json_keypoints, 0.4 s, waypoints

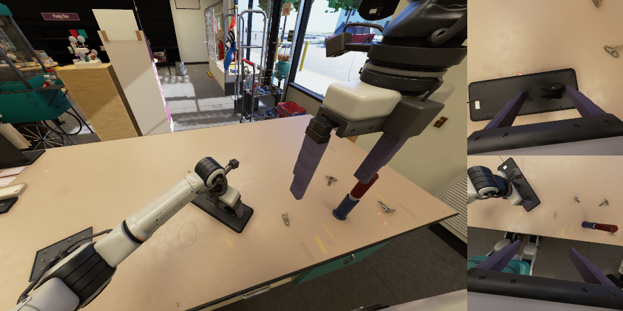R 287 -237 358, 0 0 -100, 0 -100 0, 128. L 487 -81 34, 17 -19 -97, -73 -68 0, 108. Base. Head -14 40. Camera 153 -21 573, 75 -19 -64, -25 -97 0
{"right": {"points": [286.8, -236.7, 478.4, 287.1, -162.8, 358.3, 287.2, -310.8, 358.4]}, "left": {"points": [466.1, -57.9, 150.0, 439.9, -124.0, 34.2, 533.7, -37.4, 33.9]}, "base": [0.0, 0.0, 0.000], "head": [-0.250, 0.692]}

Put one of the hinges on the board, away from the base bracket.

{"left": {"points": [461.0, -49.7, 200.3, 434.7, -115.7, 84.5, 528.4, -29.1, 84.1]}}
